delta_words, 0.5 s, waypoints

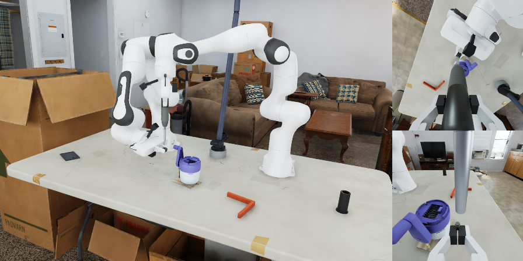R -128 487 1311, 89 17 -42, -42 1 -91, 2. L -124 264 1306, 0 100 0, -10 0 100, 33. Camera 662, 1 28 96, 100 -4 0

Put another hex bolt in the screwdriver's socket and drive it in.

R left 5 up 23 near 2 close 2 L up 1 ccw 16 close 13
